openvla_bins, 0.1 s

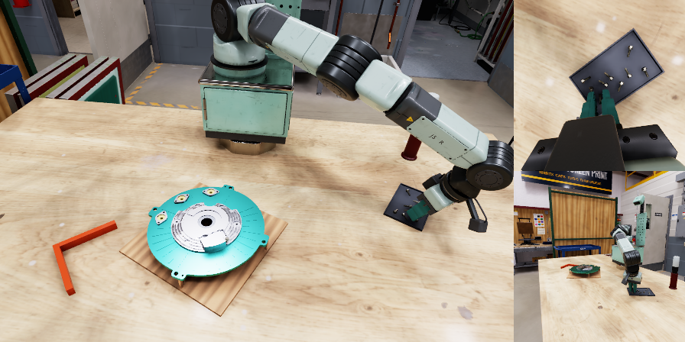R 395 103 807, -22 51 83, 88 -27 40, 13. Camera 600, 3 -78 -62

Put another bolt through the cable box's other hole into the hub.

128 129 129 128 128 128 36
